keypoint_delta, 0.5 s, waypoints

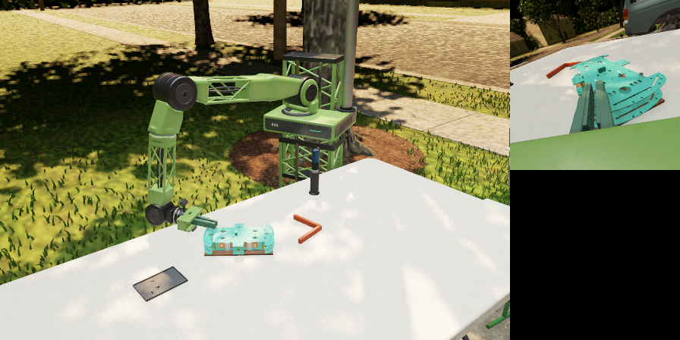R -158 819 1336, 94 6 -34, -34 -2 -94, 6. Base. Camera 1641, -1 41 91, 100 2 0

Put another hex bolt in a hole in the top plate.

R500504500498499495502499505 B500500500
